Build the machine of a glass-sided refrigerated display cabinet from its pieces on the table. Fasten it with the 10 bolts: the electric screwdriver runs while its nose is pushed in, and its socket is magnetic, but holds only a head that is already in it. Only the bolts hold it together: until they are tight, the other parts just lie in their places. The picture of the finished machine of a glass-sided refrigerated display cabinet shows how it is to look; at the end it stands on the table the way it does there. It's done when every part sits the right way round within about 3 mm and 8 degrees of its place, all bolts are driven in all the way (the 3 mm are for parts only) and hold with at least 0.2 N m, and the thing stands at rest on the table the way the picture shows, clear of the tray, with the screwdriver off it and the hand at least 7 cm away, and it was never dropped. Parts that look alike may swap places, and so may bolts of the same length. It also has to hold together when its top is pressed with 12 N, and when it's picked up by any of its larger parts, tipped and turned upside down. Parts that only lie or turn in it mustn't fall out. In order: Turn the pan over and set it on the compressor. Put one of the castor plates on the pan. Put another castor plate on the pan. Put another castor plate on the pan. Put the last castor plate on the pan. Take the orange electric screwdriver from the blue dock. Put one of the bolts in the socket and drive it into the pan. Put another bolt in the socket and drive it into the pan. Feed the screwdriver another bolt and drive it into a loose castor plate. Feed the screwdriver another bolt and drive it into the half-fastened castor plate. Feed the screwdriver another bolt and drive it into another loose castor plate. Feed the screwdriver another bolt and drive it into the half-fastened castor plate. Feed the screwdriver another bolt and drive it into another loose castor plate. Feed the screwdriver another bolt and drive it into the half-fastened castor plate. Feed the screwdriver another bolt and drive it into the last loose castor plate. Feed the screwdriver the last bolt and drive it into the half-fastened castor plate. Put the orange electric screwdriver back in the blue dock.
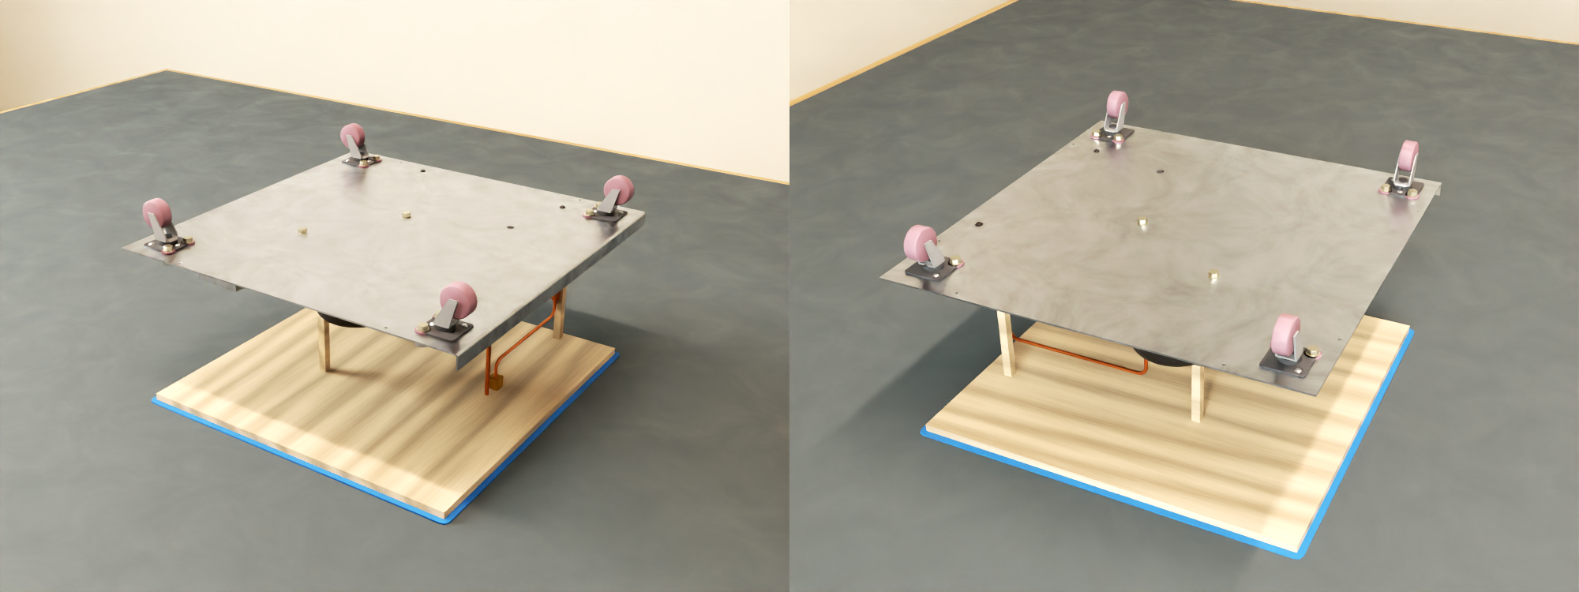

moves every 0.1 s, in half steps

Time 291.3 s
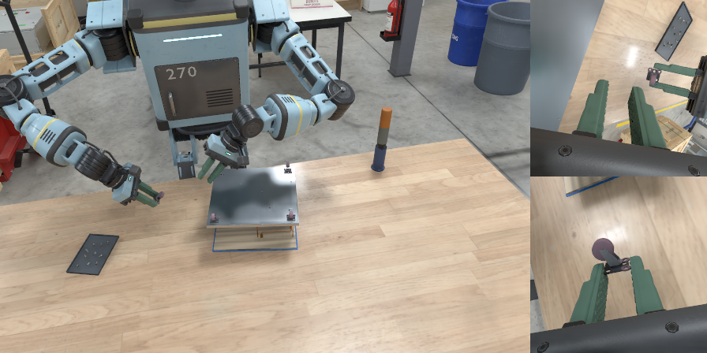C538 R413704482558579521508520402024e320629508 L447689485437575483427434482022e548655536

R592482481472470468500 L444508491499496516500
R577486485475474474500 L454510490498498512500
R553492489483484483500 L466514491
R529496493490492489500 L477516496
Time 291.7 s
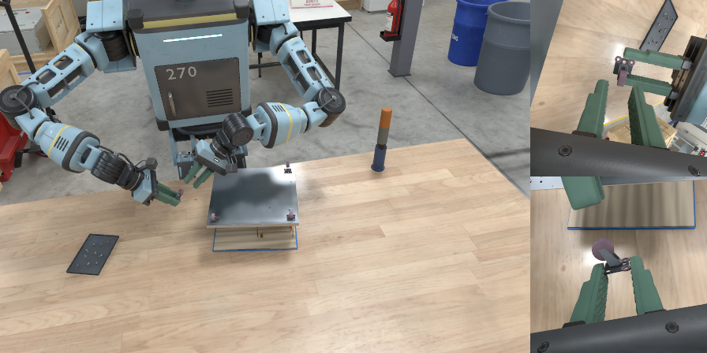C538 R428702479567572519526501403024e327634503 L437691483432571481432429481022e541660534

R512498496 L485514496
L489510498
hold
R500500500
L500500500
hold
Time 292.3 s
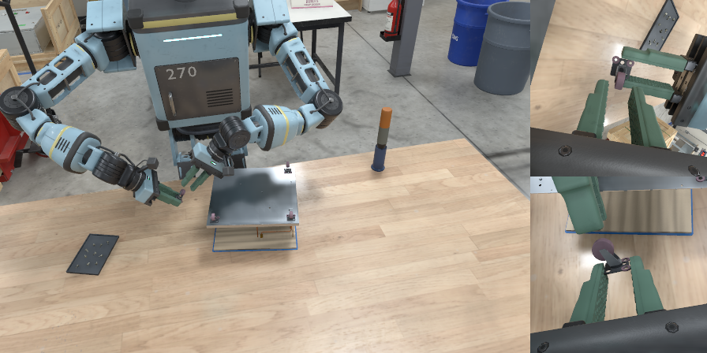C538 R429701479568571519526500404024e328635503 L436693483432571481432429481022e539661534

hold
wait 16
L497504496500498502500
L493508495
L489512494498500502500
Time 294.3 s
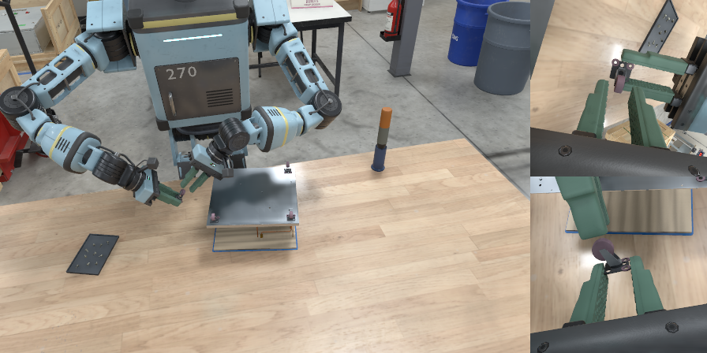C538 R429701479568571519526500404024e328635503 L435694482431570480433428481022e538662534

L485514494
L483516495
L485514494
L489510496
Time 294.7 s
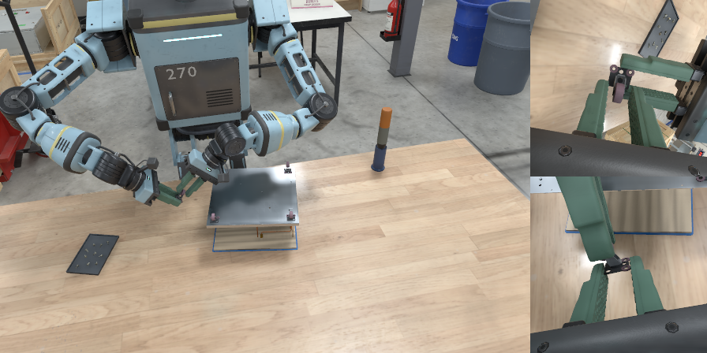C538 R429701479568571519526500404024e328635503 L431697481431569480433428481022e535664533

L493506497
hold
hold
L500500500500500500478
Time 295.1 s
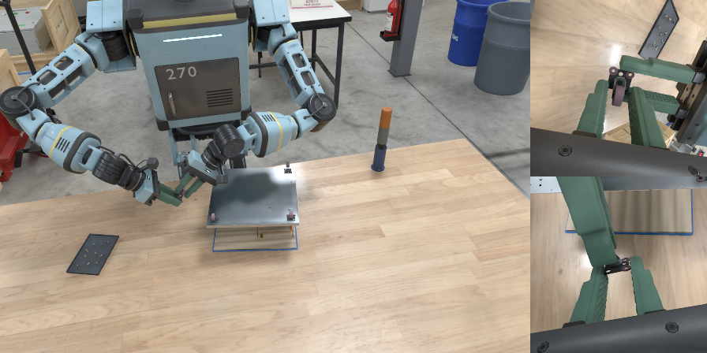C538 R429701479568571519526500404024e328635503 L431698481431569480433428481022e534664533

hold
hold
hold
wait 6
R500500500500498500518
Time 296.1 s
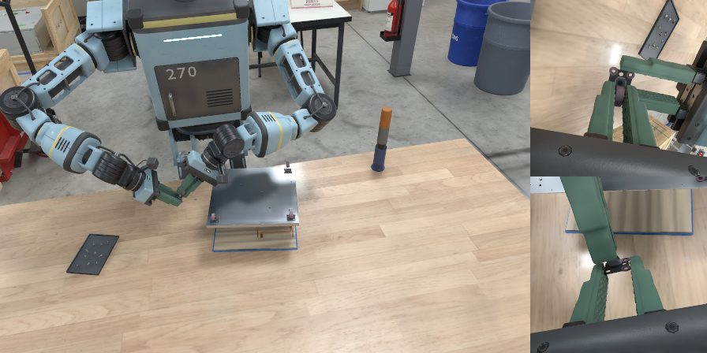C538 R429701479568571519526500404024e328635503 L431698481431569480433428481010e534664533

hold
R500500500500500500500
hold
hold
R498498498 L502498502
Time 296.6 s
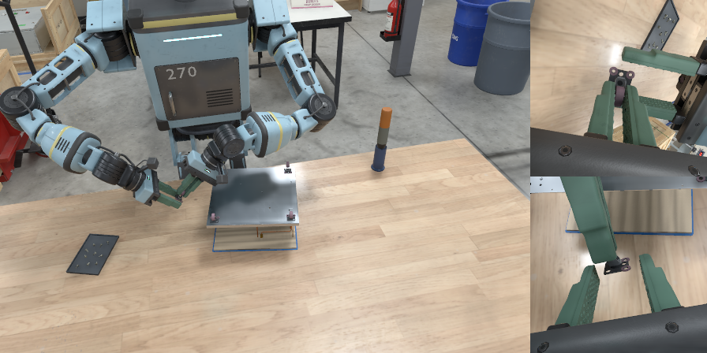C538 R429701479568571519527500404042e328635503 L431698481431569480433428481010e534664533

R493494497 L504496501
R488486498 L509492503
R481480497 L513488506500500498500e516486497
R472474492499500504500 L523484518500504488500
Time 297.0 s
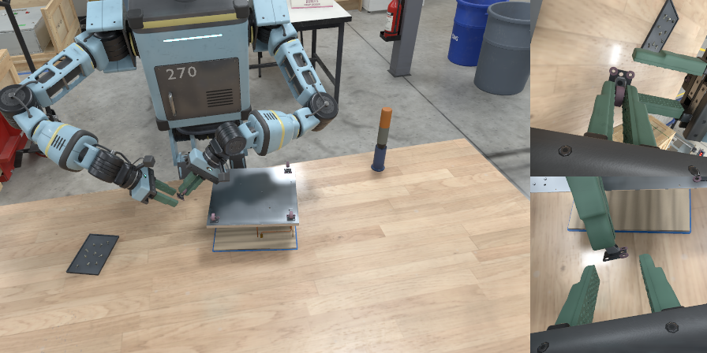C538 R426699478568571519527500404042e326634504 L433696482431570480433428482010e536663533

R466472489497500509500e481468505 L534482535502508473500
R456474489495500517500 L545482553505512459500
R447476489492500528500 L556480568507516446500
R439480486490500538500 L564484577508518438500
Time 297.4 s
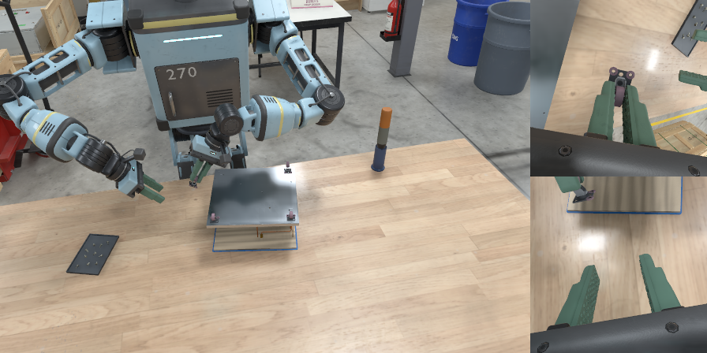C538 R417693476558580516527500404042e322626505 L442692492452587487414450487010e539654528

R433482485488500547500 L566492582509520436500
R428482484486500551500 L561502575512520441500
R424480482485500553500e507452491 L551510562512516451500
R428480484486500551500 L536518543509512466500
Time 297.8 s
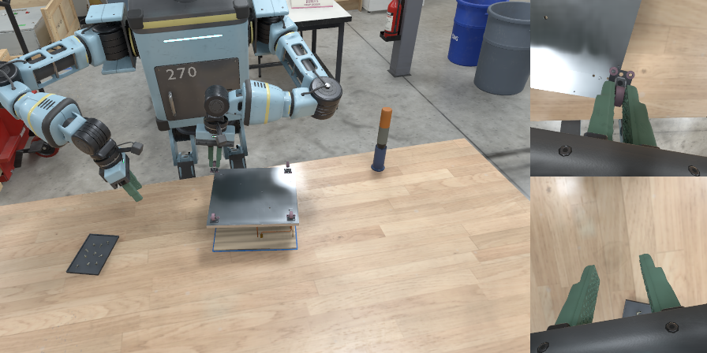C538 R401689472526596507526500404042e321616504 L455692508490599497401490497010e536645522

R437478486489500544500 L520522525507506481500
R454484490491500534500 L508522511505502491500
R470490493493498521500 L501518504
R483496497498498512500
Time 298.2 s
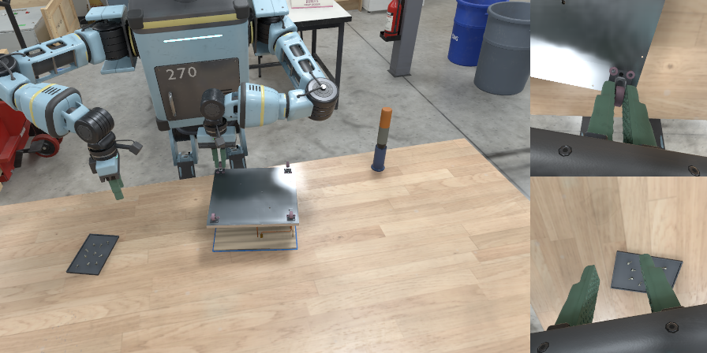C538 R391685470502600500527499404042e323611503 L458696511499600500400499500010e534646521

L500502502
hold
hold
hold
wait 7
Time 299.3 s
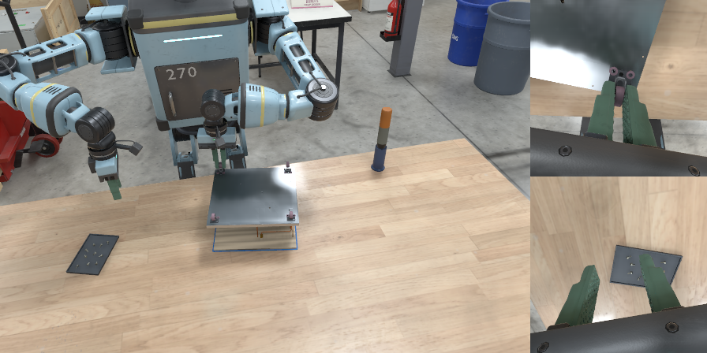C538 R390685470499600500527500404042e323611502 L458697511499600500400499500010e534646521

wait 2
L500502500
L500504500
L498506500
L498506500
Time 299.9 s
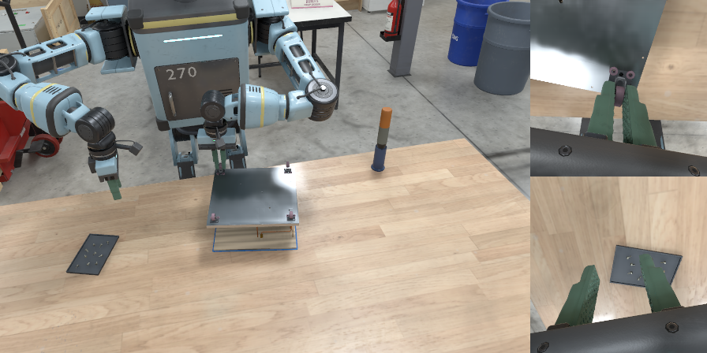C538 R390685470499600500527500404042e323611502 L457698511499600500400499500010e534647521

L500504500
L500504500
hold
hold
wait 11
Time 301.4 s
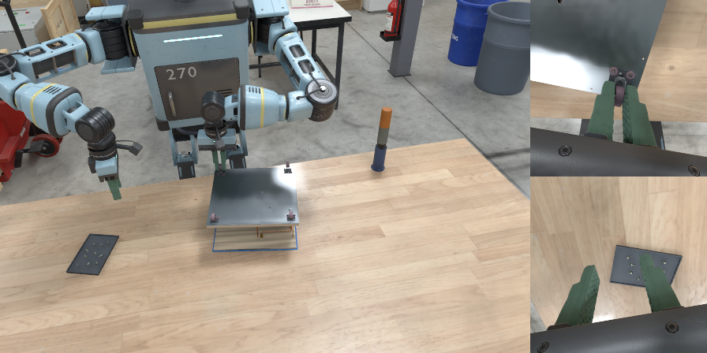C538 R390685470499600500527500404042e323611502 L457698511499600500400499500010e534647522

L500500500500500500515
L500500500500500500512
hold
hold
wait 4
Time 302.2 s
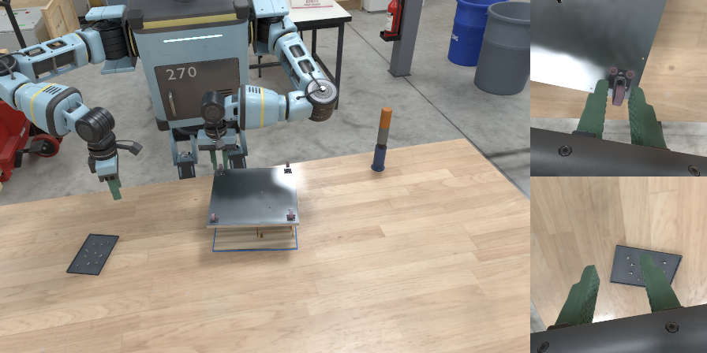C538 R390685470499600500527500404042e323611502 L457698511499600500400499500022e534647522

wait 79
L500496500
L500490500
L500478500
L500466500
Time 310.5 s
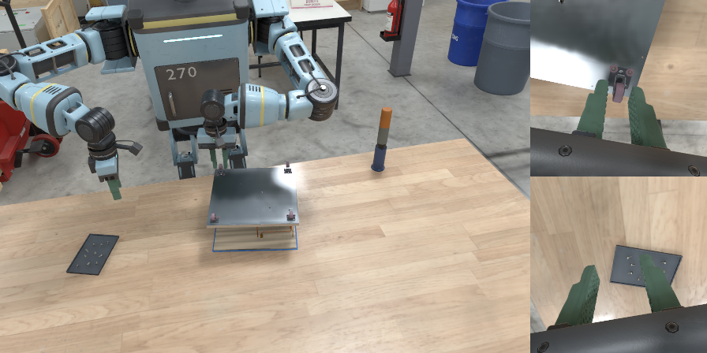C538 R390685470499600500527500404042e323611502 L457697511499600500400499500022e534646521

L500458500
L500458500
L500468500e499476492
L498480500
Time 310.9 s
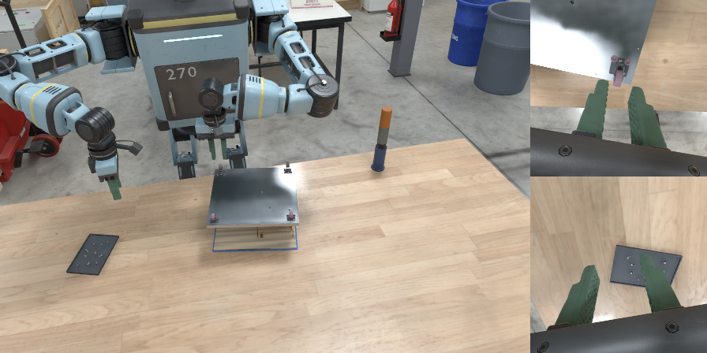C538 R390685470499600500527500404042e323611502 L457687511499600500400499500022e534641519

hold
L500498500
hold
hold
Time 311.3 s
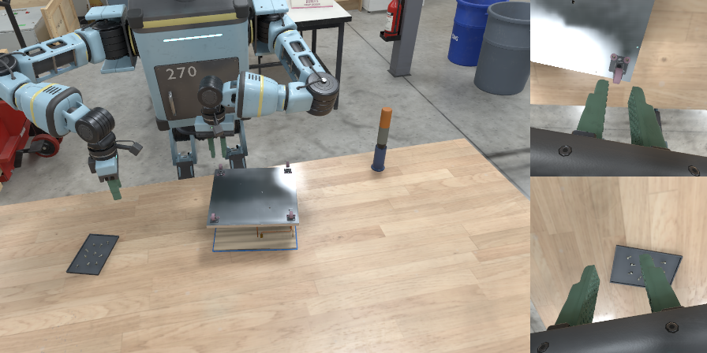C538 R390685470499600500527500404042e323611502 L457686511499600500400499500022e534640519

hold
B498499500
B491493500
B481484500
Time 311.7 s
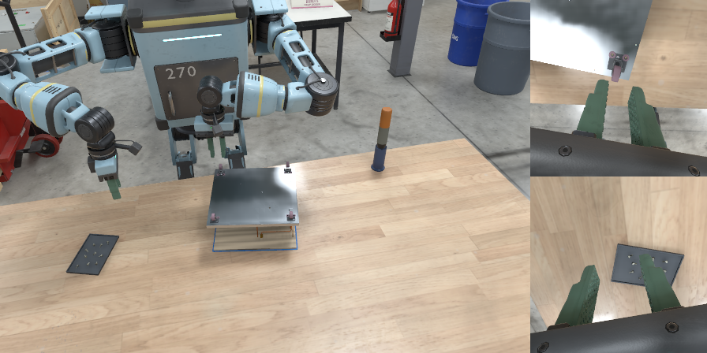C538 R390685470499600500527501404042e322611504 L457687512499600500400499500022e533640520

B472477500
B468474500
B469475500
B476481500
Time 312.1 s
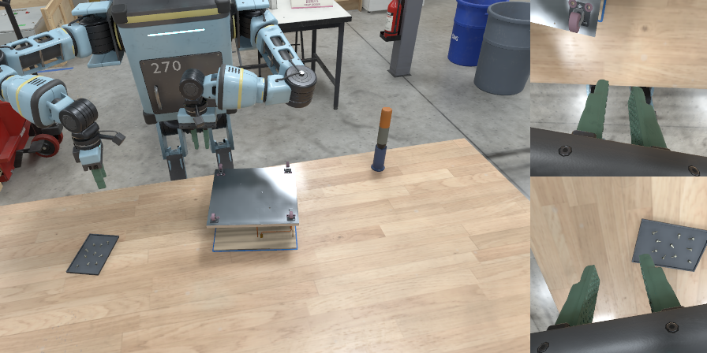C538 R374685483499600500527500404042e310611514 L442686525500600500400500500022e520640531

B488490500
hold
hold
hold
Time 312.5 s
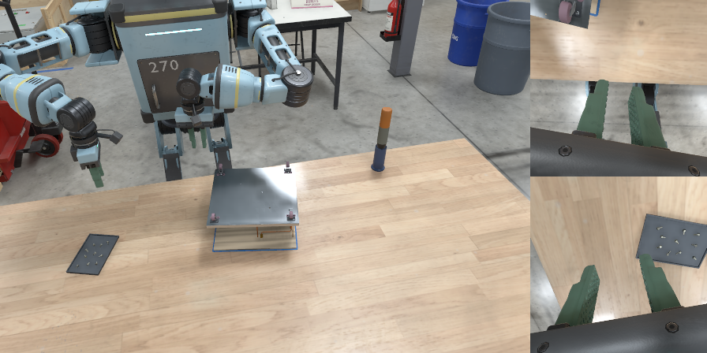C538 R374685484499600500527500404042e306611517 L441686525499600500400499500022e517640533

hold
hold
hold
hold
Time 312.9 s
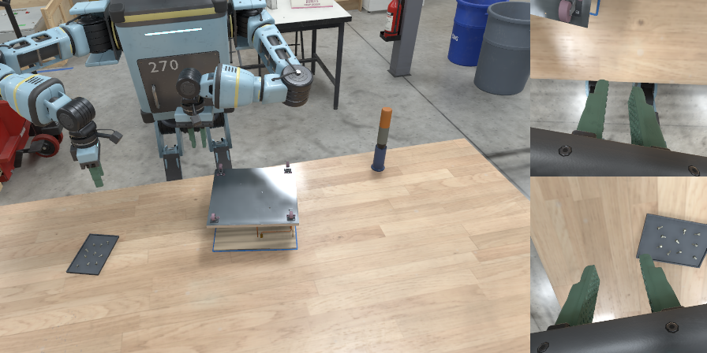C538 R373685484499600500527500404042e307611517 L440686525499600500400499500022e517640533

hold
hold
hold
hold
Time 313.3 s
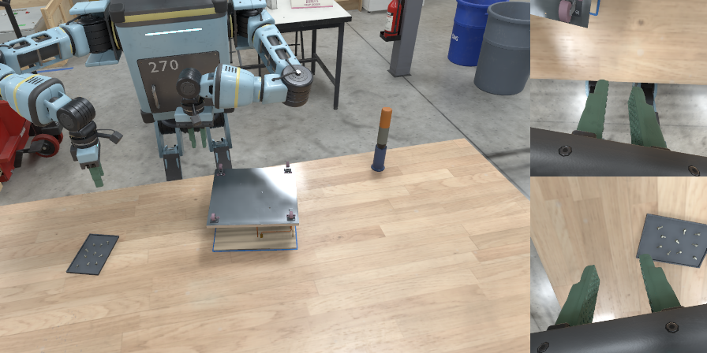C538 R373685484499600500527500404042e307611517 L440686525499600500400499500022e517640533

L506500501500502500500
L519496503500506500500
L537492506500512500500
R500500498 L561490510500518500500
